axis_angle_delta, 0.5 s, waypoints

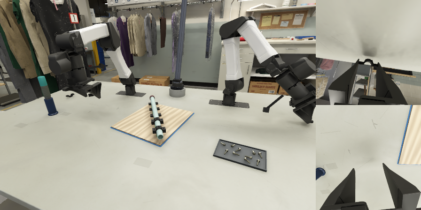R 399 -296 114, -7 0 -100, -1 100 0, 75. L 193 592 27, 15 73 -67, -98 21 1, 49. Camera 971 268 381, -84 -35 -41, -37 93 -4

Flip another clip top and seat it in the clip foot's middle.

right position: 0.0 0.0 0.0
left position: 1.7 -1.5 2.0; rotation: -0.97 0.07 -0.24 14.5; gripper: 4.6
